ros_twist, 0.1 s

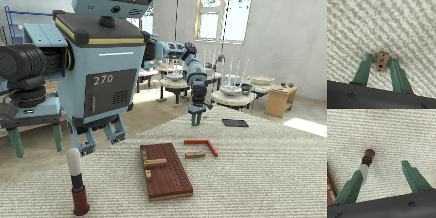R 409 -400 1024, 0 0 -100, -41 -91 0, 72. L 276 459 772, 0 0 -100, -16 -99 0, 34. Base. Camera 909 -492 1303, -64 67 -37, 71 70 4

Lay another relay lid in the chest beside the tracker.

right_twist: {linear: {x: 0.000, y: 0.000, z: 0.000}, angular: {x: 0.00, y: 0.00, z: 0.00}}
right_gripper: {position: 0.072}
left_twist: {linear: {x: 0.000, y: 0.000, z: 0.000}, angular: {x: 0.00, y: 0.00, z: 0.00}}
left_gripper: {position: 0.033}
cmd_vel: {linear: {x: 0.000, y: 0.000}, angular: {z: 0.00}}
